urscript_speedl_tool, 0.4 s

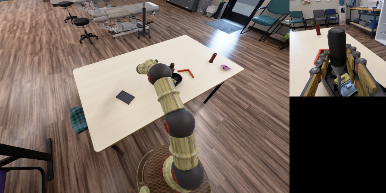R 237 628 761, 96 18 22, 23 -1 -97, 36. Base. Camera 793, 0 81 59, 100 0 0

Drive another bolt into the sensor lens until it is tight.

speedl(in_tool([0.000, 0.000, 0.000, 0.00, 0.00, 0.00]), a=5)
rq_move(255)
set_base([0.000, 0.000, 0.000])
